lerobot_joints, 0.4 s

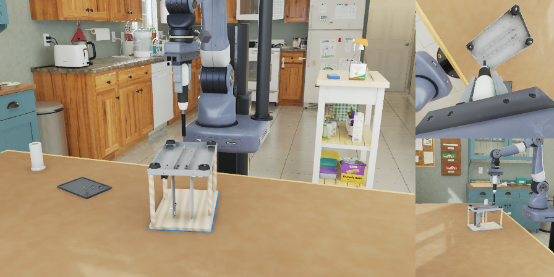R joints -2 15 90 0 75 -81, 441 13 327, -1 -1 -100, 99 -13 -1, 35. Torso joints 512. Base. Camera 1422 395 484, -92 -29 -28, -30 95 0
{"j1.pos": -2.0, "j2.pos": 14.9, "j3.pos": 90.1, "j4.pos": -0.2, "j5.pos": 75.2, "j6.pos": -80.6, "grip.pos": 31, "t1.pos": 512.0, "forward.pos": 0.0, "left.pos": 0.0, "turn_left.pos": 0.0}

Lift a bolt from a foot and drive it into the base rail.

{"j1.pos": -3.9, "j2.pos": 16.2, "j3.pos": 90.7, "j4.pos": -0.2, "j5.pos": 73.5, "j6.pos": -62.0, "grip.pos": 1, "t1.pos": 512.1, "forward.pos": 0.0, "left.pos": -0.2, "turn_left.pos": 0.0}
